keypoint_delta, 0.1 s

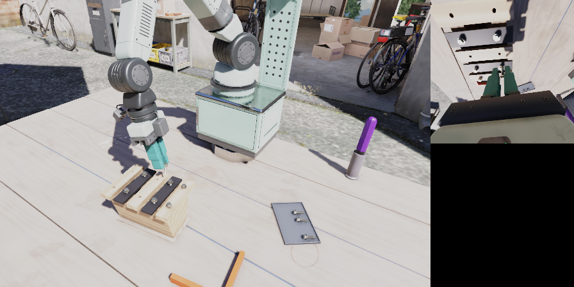R -131 416 568, 23 97 -11, 32 2 95, 14. Camera 596, 1 53 85, 100 -2 0

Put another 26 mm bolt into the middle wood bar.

R468517510522495506514494480
